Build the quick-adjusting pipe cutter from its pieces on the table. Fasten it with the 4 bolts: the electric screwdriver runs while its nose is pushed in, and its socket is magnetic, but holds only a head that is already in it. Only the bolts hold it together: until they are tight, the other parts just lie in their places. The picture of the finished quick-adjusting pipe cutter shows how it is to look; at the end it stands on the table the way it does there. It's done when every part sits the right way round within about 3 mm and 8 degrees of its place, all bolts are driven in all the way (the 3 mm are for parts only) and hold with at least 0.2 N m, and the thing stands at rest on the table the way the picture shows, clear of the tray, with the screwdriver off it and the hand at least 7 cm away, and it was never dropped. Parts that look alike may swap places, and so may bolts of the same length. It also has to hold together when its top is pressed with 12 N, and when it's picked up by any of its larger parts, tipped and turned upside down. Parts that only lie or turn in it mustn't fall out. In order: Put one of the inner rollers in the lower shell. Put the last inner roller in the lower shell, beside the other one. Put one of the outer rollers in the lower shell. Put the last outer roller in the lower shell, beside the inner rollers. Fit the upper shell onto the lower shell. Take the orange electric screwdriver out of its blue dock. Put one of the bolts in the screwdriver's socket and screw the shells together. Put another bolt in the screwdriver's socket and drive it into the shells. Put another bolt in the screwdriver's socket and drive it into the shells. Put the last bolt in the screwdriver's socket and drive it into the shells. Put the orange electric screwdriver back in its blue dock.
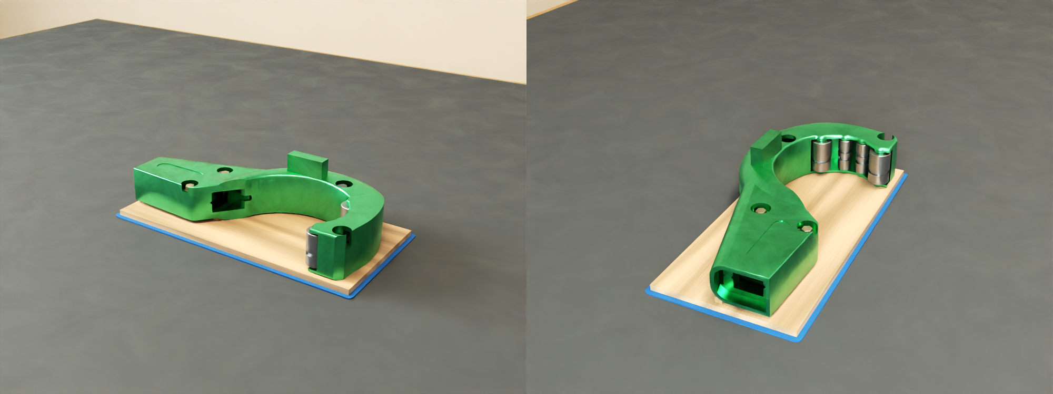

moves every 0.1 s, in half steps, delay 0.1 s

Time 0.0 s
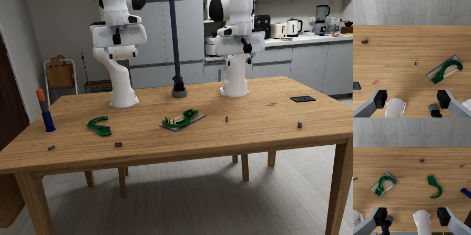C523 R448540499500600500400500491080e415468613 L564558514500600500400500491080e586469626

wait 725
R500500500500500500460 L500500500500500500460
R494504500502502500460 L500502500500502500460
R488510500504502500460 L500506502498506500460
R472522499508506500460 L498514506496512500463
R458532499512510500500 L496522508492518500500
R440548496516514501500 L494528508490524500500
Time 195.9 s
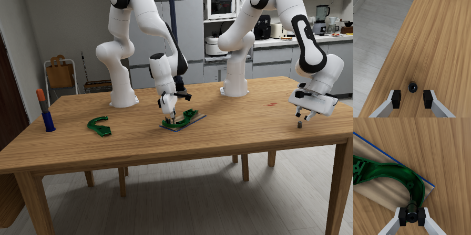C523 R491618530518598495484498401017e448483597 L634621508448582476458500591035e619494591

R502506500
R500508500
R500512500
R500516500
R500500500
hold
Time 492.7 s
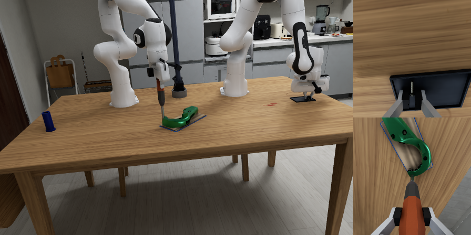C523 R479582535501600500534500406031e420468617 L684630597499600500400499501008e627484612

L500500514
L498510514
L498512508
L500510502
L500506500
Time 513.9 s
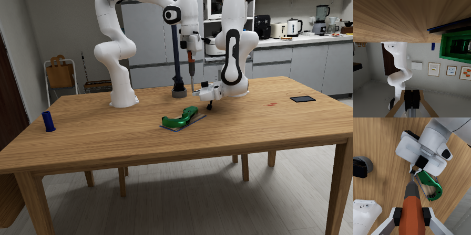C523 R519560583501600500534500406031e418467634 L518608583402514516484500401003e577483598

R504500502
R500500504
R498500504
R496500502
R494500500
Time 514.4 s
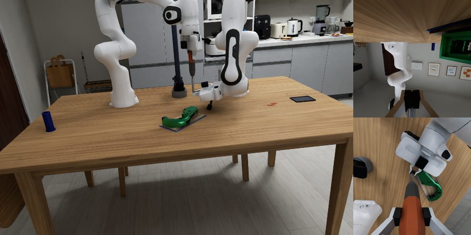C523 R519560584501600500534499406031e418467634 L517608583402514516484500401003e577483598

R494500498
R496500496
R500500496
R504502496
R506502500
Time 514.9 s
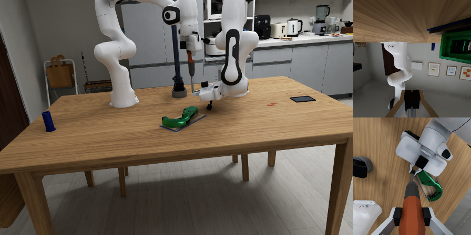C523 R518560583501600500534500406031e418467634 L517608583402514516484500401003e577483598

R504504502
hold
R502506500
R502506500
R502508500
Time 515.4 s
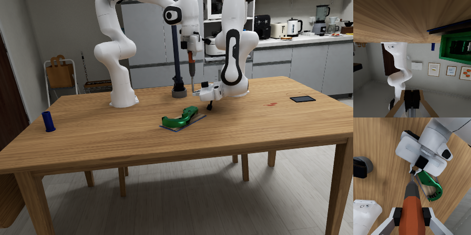C523 R519561583500600500534500406031e418467633 L518608583402515516484500401003e577483598

R502510500
R502510500
R500510500 L498496500
R498508500
R498500502
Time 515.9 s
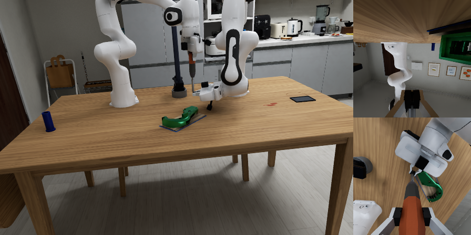C523 R519562583500600500534500406030e419467633 L518608583402515516484500401003e577483598

R498494502
R498496502
hold
hold
hold
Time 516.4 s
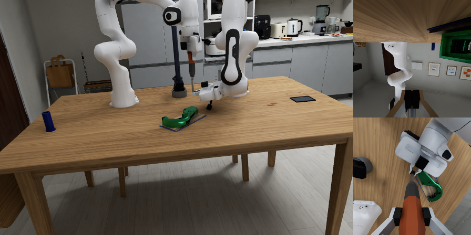C523 R519561584501600500534499406030e418467633 L517608583402514516484500401002e577483598

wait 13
L500500500500500500514
hold
hold
hold
hold
hold
hold
hold
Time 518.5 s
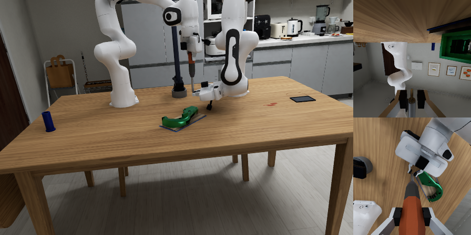C523 R519562584501600500534500406030e418467633 L517608583402514516484500401016e577483598

L502500500
L508500498
L520500495
L536500491
L554498492
L574496490
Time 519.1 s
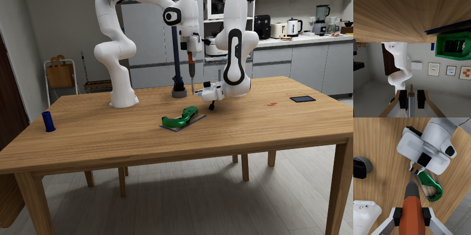C523 R519561584501600500534500406030e418467633 L523608582402514516484500401016e581483597

R500498498 L588492487
R494498492 L597486485
R489500482 L597478485
R477502463 L597476483
R468506449 L595474483
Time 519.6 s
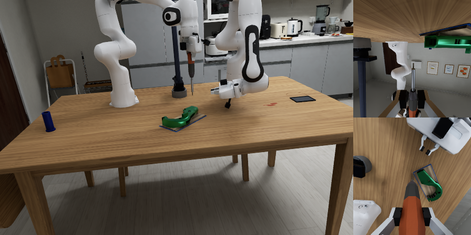C523 R517562581501600500534499406030e418467633 L547604578402515515485500401016e592480600

R460508437 L587476485e528496509
R458508433 L576480486
R464512441 L562486490
R473518455 L550488492
R485526473500500500500 L534492495
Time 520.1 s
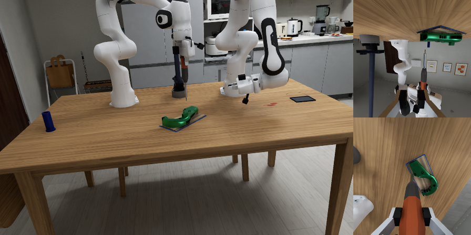C523 R508564566501600500534500406030e418467631 L567599575402515515485500401016e597479603

R491532484 L522496495
R496526494
R500518498
R502508500 L500498500
hold
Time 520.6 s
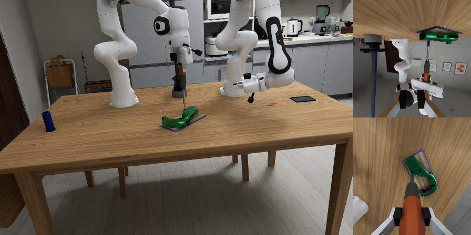C523 R506572562501600500534500406030e420467626 L572598574402514516484500401016e599479603

hold
hold
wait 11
R500502500
R498504502
R498506502
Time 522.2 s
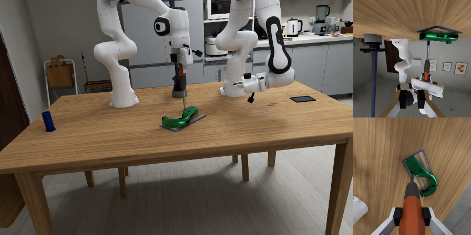C523 R506572562501600500534500406030e420467626 L572598574402514516484500401016e599479603

R500506500
R502508500
R500506500
R500504500
R500502498
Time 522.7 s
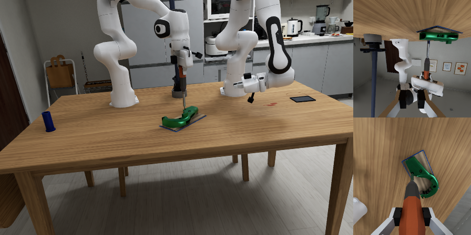C523 R506574562501600500534500406030e421468625 L572598574402514516484500401016e599479603

R500502498
R500502500
hold
R500502500
R500504500
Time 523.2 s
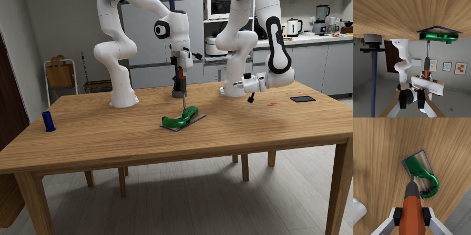C523 R506575562501600500534500406030e421468625 L572598574402514516484500401016e599479603

R500506500
R502506500
R500506500
R500508500
R498508500
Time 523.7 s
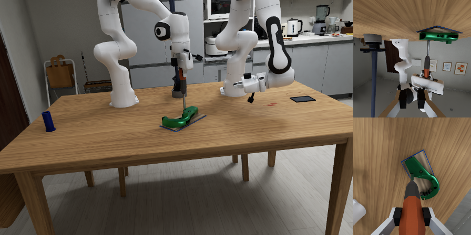C523 R506577562501600500534500406030e422468624 L572598574402514516484500401016e599479603

hold
hold
hold
hold
hold
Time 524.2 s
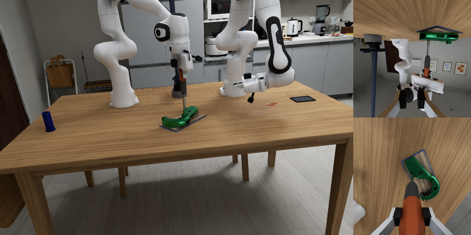C523 R506578562501600500534499406030e422468624 L572598574402514516484500401016e599479603

R500502500
R500506500500500500500
R500510500
R500510500
R500510500
hold
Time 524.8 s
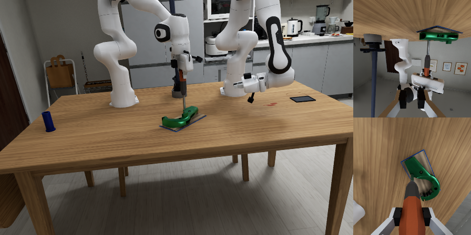C523 R506579562501600500534500406030e423468623 L572598574402514516484500401016e599479603

hold
R500510500
hold
hold
R498510502
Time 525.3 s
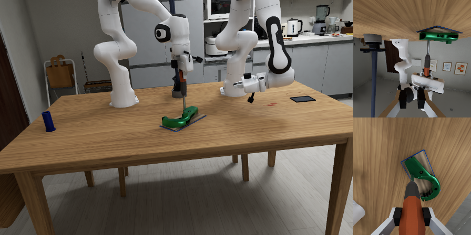C523 R506579562501600500534500406030e423468622 L572598574402514516484500401016e599479603

hold
hold
R500510500
hold
hold
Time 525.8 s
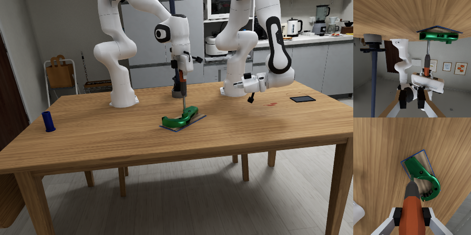C523 R506580562501600500534500406030e423468622 L572598574402514516484500401016e599479603

R498510500
hold
hold
R500510502
hold
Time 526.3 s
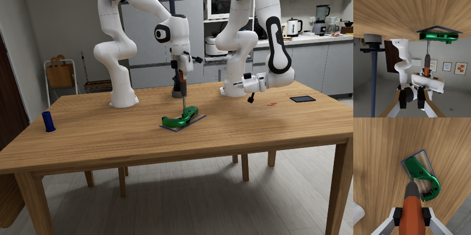C523 R506580562501600500534500406030e423468622 L572598574402514516484500401016e599479603

R500510500
R498510500
R498512500
hold
hold
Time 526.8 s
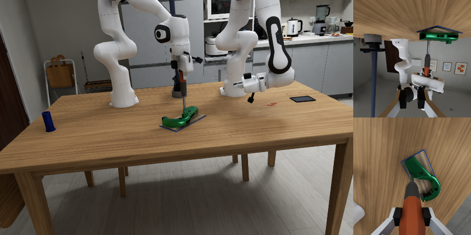C523 R506580562501600500534500406030e423468622 L572598574402514516484500401016e599479603

hold
hold
hold
hold
hold
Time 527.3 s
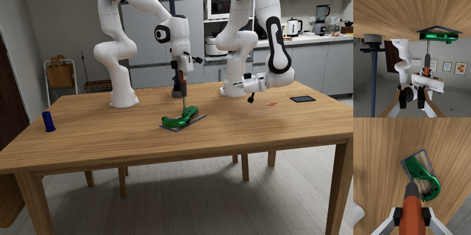C523 R506580562501600500534500406030e423468622 L572598574402514516484500401016e599479603

hold
R500512502
hold
hold
hold
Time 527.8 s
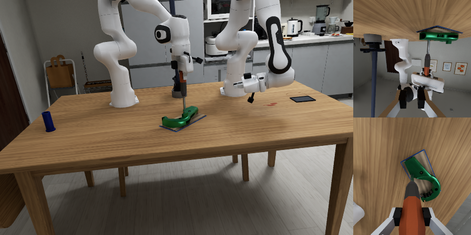C523 R506580562501600500534500406030e424468622 L572598574402514516484500401016e599479603

hold
hold
R498512500
hold
hold
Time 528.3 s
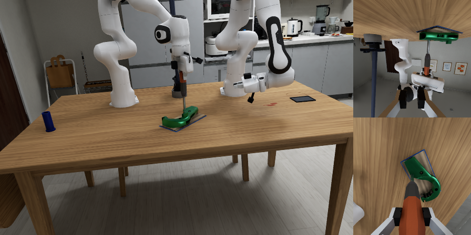C523 R506581562501600500534500406030e424468622 L572598574402514516484500401016e599479603

hold
hold
R500512502
hold
hold
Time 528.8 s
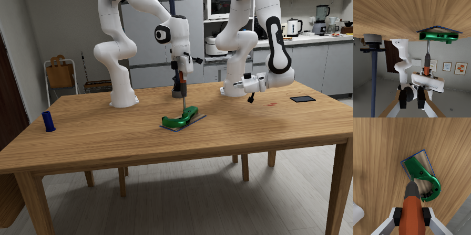C523 R506581562501600500535500406031e424468622 L572598574402514516484500401016e599479603

R498512500
hold
hold
hold
hold
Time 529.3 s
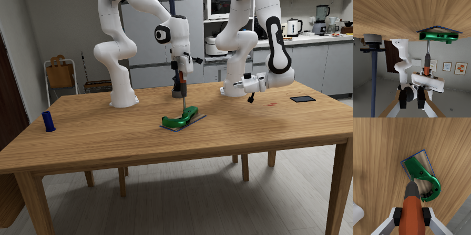C523 R506581562501600500534500406031e424468622 L572598574402514516484500401016e599479603

hold
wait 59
R500504502
R498494502
R498472502
R498450498
